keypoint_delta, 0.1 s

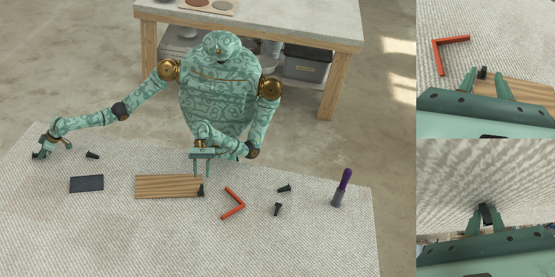R -696 1424 1497, -55 83 -7, 12 0 -99, 24. L 65 1343 1335, 6 66 -74, -99 -3 -10, 42. Base. Camera 1441, 5 65 76, 100 -7 0

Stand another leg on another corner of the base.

R500500501503499476497499523
